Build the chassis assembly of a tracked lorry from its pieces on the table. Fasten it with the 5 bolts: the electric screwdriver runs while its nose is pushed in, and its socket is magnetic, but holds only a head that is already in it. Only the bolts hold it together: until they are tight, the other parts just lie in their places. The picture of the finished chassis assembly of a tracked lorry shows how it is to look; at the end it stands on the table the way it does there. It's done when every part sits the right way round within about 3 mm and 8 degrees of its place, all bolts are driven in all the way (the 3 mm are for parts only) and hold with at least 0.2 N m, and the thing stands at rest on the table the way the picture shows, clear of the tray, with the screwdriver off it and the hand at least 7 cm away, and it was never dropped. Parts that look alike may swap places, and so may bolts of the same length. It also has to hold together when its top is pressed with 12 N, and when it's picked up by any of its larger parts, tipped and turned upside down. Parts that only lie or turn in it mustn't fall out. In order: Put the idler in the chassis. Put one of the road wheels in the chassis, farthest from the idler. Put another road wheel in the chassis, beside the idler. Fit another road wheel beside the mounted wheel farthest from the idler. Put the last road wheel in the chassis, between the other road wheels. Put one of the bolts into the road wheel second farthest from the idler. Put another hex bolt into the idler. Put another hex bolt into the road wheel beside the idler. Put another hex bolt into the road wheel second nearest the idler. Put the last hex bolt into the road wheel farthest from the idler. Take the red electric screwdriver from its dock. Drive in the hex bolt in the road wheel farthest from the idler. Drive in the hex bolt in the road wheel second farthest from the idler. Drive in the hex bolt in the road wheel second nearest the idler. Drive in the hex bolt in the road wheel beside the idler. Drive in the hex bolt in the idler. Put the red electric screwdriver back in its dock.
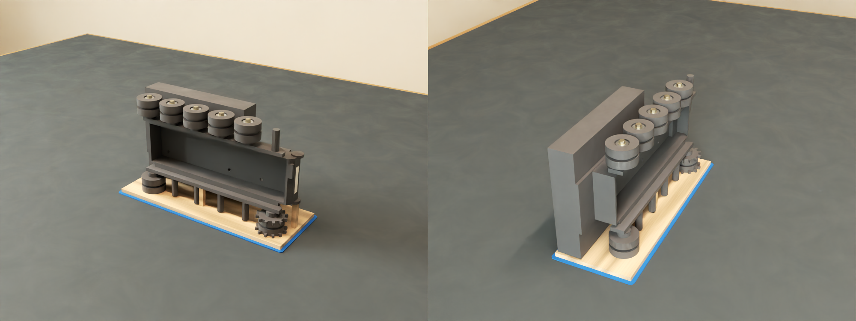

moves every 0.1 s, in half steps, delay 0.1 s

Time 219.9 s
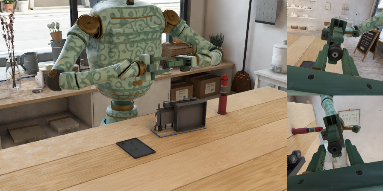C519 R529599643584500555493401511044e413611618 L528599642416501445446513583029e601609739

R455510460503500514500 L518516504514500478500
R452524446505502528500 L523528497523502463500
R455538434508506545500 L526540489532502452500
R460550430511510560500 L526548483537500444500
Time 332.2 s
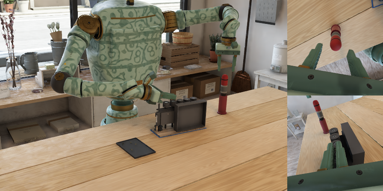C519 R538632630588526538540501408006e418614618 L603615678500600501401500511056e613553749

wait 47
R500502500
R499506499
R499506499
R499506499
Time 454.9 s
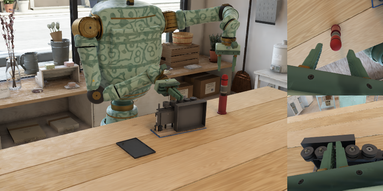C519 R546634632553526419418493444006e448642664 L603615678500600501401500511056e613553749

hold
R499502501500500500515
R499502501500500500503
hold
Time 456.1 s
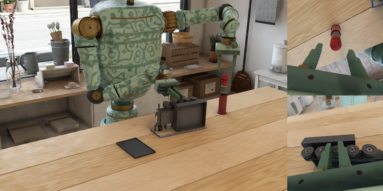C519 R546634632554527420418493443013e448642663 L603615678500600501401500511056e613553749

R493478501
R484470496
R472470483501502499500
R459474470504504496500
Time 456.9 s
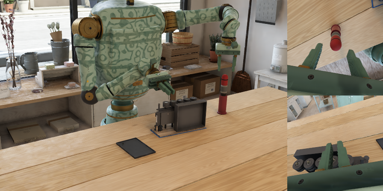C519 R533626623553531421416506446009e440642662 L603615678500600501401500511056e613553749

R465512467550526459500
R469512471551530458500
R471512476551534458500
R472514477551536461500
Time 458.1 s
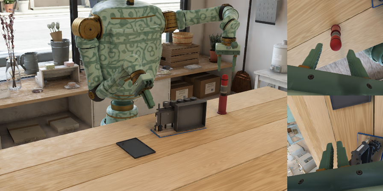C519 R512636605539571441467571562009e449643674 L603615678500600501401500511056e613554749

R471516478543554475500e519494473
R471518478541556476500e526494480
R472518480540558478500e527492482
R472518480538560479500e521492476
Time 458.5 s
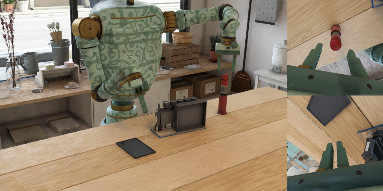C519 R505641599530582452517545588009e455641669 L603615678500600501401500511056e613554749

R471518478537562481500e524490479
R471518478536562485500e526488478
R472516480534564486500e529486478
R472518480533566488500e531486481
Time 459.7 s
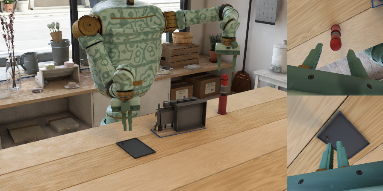C519 R487655586505599491599494487009e473631655 L603615678500600501401500511056e613553749

R479530490514550506500
R484530496510536504500
R490524498504520501500
R494516500501508501500
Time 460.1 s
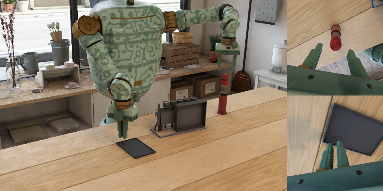C519 R484661584500600500590500456009e474629652 L603615678500600501401500511056e613553749

R499508501
hold
hold
hold
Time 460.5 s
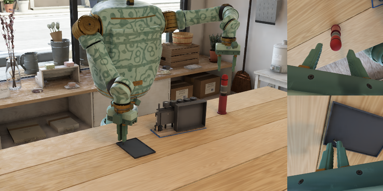C519 R483664584500600500588501453009e473630652 L603615678500600501401500511056e613553749

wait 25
R500502503500492500500
R501504504500474500500
R503506509500468500500e480512503
R504506510
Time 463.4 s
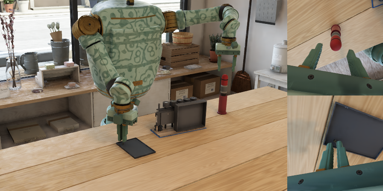C519 R483664585499600500593501464009e471631653 L603615678500600501401500511056e613553749

R501508507500494500500
R503508506
R500510506
R501508504
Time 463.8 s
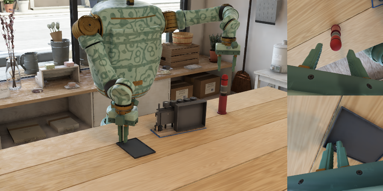C519 R484666586499600500595501469009e470632654 L603615678500600501401500511056e613553749

R500506503
R500506500
R500508500
R499508501
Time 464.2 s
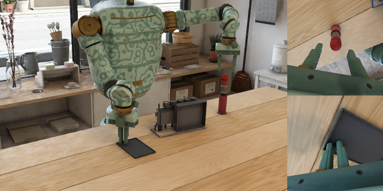C519 R484668587499600500595501469009e468633654 L603615678500600501401500511056e613553749

R499508501
hold
R500500500
hold
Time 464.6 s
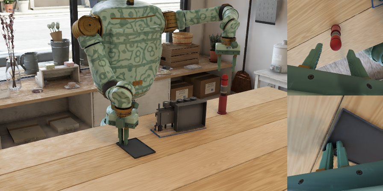C519 R484669587499600500595500469009e467633654 L603615678500600501401500511056e613553749

hold
hold
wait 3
R499500501500500500491
hold
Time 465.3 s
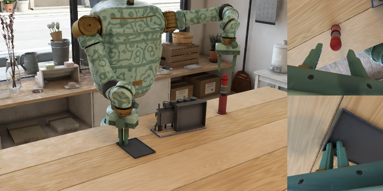C519 R484669587499600500595501469009e468633654 L603615678500600501401500511056e613553749

hold
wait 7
R500496500
R500494500
R503496497
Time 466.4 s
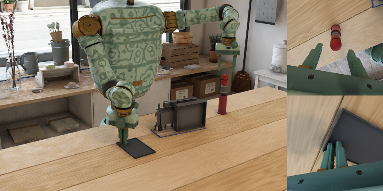C519 R484669587499600500595501469006e468633654 L603615678500600501401500511056e613554749

R507498496
R509498494
R509498494
hold
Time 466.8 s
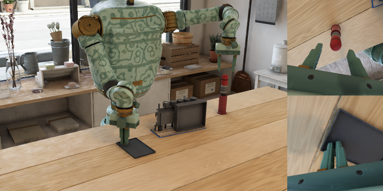C519 R485668586499600500595501469006e469633653 L603615678500600501401500511056e613553749

R500504500
R499506501
R499506501
hold
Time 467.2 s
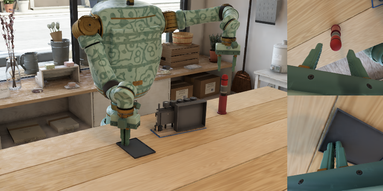C519 R486669586499600500595501469006e468633653 L603615678500600501401500511056e613553749

R500500500
hold
hold
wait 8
R499500501500500500515
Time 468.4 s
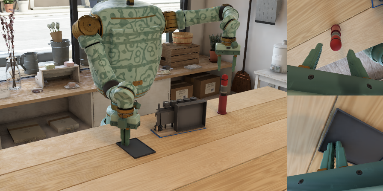C519 R486669586499600500595501469006e468633653 L603615678500600501401500511056e613553749

R499500501500500500506
hold
hold
R500498500
R500496500
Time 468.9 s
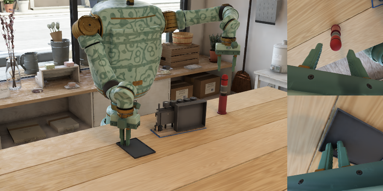C519 R486669586499600500595501469011e468633653 L603615678500600501401500511056e613553749

R500492500499498499500
R500486497499490499500
R500482494500482500500
R499480493500478500500
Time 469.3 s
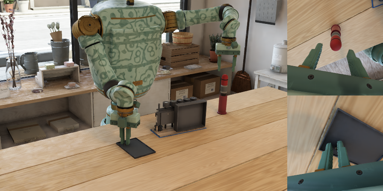C519 R486667585500600500596500472012e469632653 L603615678500600501401500511056e613553749

R499482493500480500504
R499486493500484500500
R499492496500488500497
hold
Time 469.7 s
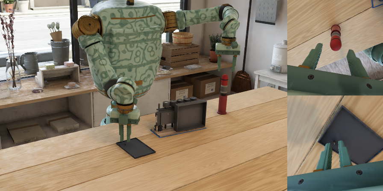C519 R486664584500600500599500486016e470631651 L603615678500600501401500511056e613553749

hold
hold
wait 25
R500502506500504500500
R500504508500508500500
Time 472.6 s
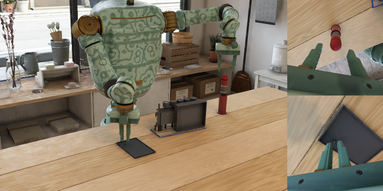C519 R486663584500600500599500488013e470631650 L603615678500600501401500511056e613553749

R500506508500506500500
R500506508
R500508508
R500510508
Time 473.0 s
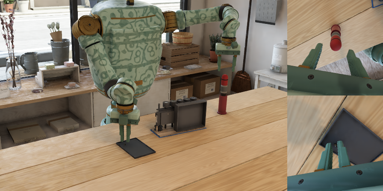C519 R486665585500600500599500485013e470632652 L603615678500600501401500511056e613553749

R500510506
R500508503
R499508501
R500508500
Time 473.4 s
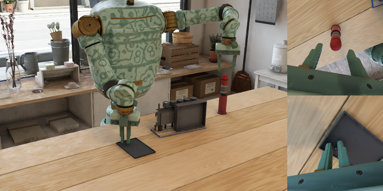C519 R486667586500600500599500485013e468633653 L603615678500600501401500511056e613553749

R500506500
R499506501
R499506501
R499504501
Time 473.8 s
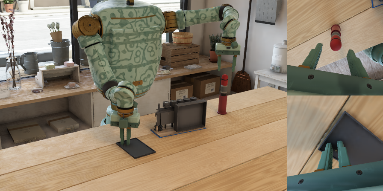C519 R486669587500600500599500485013e467633653 L603615678500600501401500511056e613553749

R500500500
hold
hold
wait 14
R499500501500500500487
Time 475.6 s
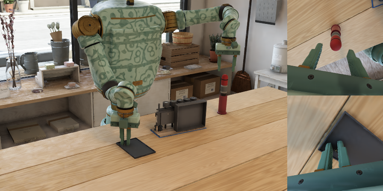C519 R486669586500600500599500485013e467633653 L603615678500600501401500511056e613553749

hold
hold
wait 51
Re492502494
R500498500e470508487
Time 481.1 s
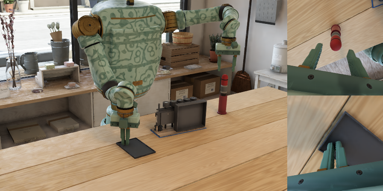C519 R486669587500600500599500485006e467633654 L603615678500600501401500511056e613553749

Re451512478
R499500499e444510474
Re442506470
Re435502465
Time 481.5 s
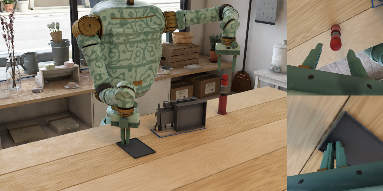C519 R486669586499600499599501485006e455636648 L603615678500600501401500511056e613553749

Re431496461
Re428490455
Re428482450
Re431474447
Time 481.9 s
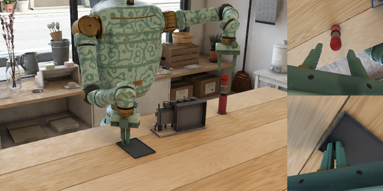C519 R486669586499600499599501485006e444635641 L603615678500600501401500511056e613553749

Re434464444
Re440458444
Re448452447
Re455448449
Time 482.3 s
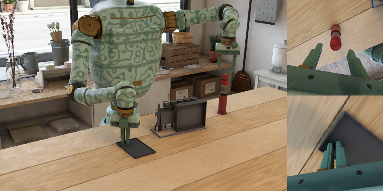C519 R486669586499600500599500485006e430628630 L603615678500600501401500511056e613554749

Re462446450
R501500501e471444453
R500496500e479452464
R499488501501502499500
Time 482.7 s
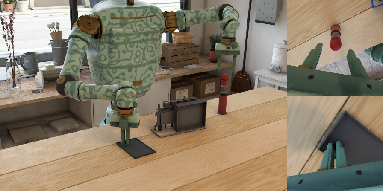C519 R486669587500600500599500485006e421614617 L603615678500600501401500511056e613553749

R504474504503504494500
R511458509506510489500
R520444517512518480500e478474486
R532434530520528469500
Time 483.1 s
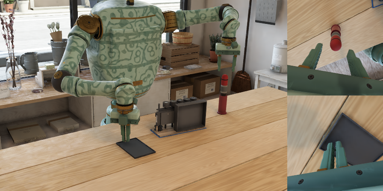C519 R487664587504600502598497481006e419611616 L603615678500600501401500511056e613553749

R543432539527534459500
R552434547534538455500
R557440553539540454500
R560444556544540454500
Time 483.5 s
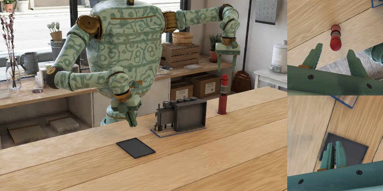C519 R498648597537591518584475451006e411609617 L603615678500600501401500511056e613554749

R562446557549538455500e484532532
R564446560551534458500
R567450563553530460500
R566458561556526460500
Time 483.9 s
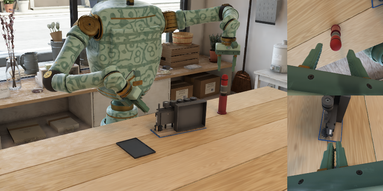C519 R510638608566569530561474425006e409614622 L603615678500600501401500511056e613553749

R564468557553522462500e522560554
R560476550544516471500
R552488542533510479500
R541500533520506486500
